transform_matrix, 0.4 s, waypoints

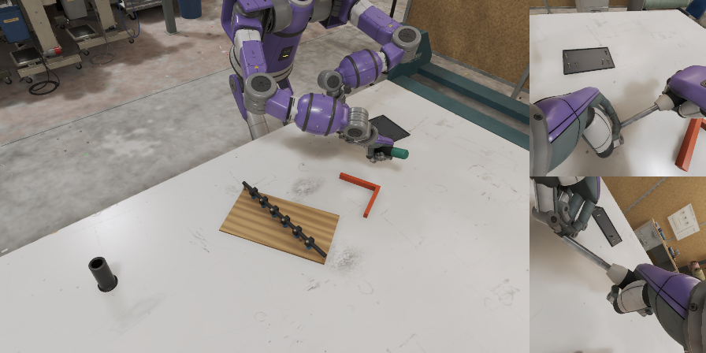R 598 -5 791, 35 3 -94, -11 99 -1, 0, tips 35 64 103, 20 37 69, 5 36 68, -10 33 62. L 451 -17 795, 51 -45 -73, -10 -88 47, 0, tips 18 -42 106, 20 -52 107, 7 -45 63, -10 -43 56. Base. Camera 1149 -800 1596, -61 39 -69, 53 85 1
right matrix: -0.932 -0.108 0.347 0.598 -0.105 0.994 0.028 -0.005 -0.348 -0.010 -0.938 0.791; gripper: 0.000; thumb: 0.035 0.064 0.103; index: 0.020 0.037 0.069; middle: 0.005 0.036 0.068; ring: -0.010 0.033 0.062
left matrix: 0.857 -0.098 0.507 0.451 0.167 -0.876 -0.452 -0.017 0.488 0.472 -0.734 0.795; gripper: 0.000; thumb: 0.018 -0.042 0.106; index: 0.020 -0.052 0.107; middle: 0.007 -0.045 0.063; ring: -0.010 -0.043 0.056
base: 0.000 0.000 0.000

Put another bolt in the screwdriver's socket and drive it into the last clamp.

right matrix: -0.933 -0.106 0.344 0.597 -0.103 0.994 0.027 -0.004 -0.345 -0.010 -0.938 0.792; thumb: 0.034 0.064 0.102; index: 0.021 0.046 0.057; middle: 0.005 0.043 0.059; ring: -0.010 0.044 0.054
left matrix: 0.856 -0.098 0.507 0.445 0.167 -0.876 -0.452 -0.018 0.489 0.471 -0.734 0.789; thumb: 0.018 -0.047 0.102; index: 0.020 -0.048 0.105
